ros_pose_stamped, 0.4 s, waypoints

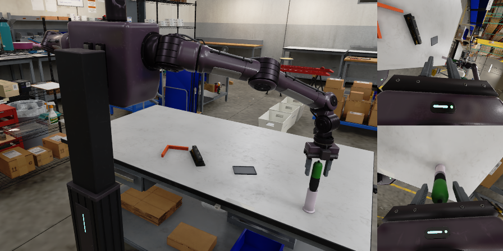R 418 -672 178, 0 0 -100, 50 -86 0, 60. L 436 135 339, 37 -78 -50, 22 -45 86, 32. Base. Camera -654 -758 719, 79 51 -35, 55 -84 2
right_pose: {position: {x: 0.4176, y: -0.6720, z: 0.1779}, orientation: {x: -0.966, y: -0.260, z: 0.000, w: 0.001}}
right_gripper: {position: 0.0604}
left_pose: {position: {x: 0.4357, y: 0.1352, z: 0.3388}, orientation: {x: 0.845, y: 0.192, z: 0.106, w: 0.487}}
left_gripper: {position: 0.0318}
base: {forward: 0.0000, left: 0.0000, turn_left: 0.000}

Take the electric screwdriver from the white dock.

right_pose: {position: {x: 0.4172, y: -0.6727, z: 0.1690}, orientation: {x: -0.965, y: -0.260, z: -0.001, w: 0.000}}
left_pose: {position: {x: 0.4358, y: 0.1350, z: 0.3389}, orientation: {x: 0.846, y: 0.192, z: 0.106, w: 0.487}}
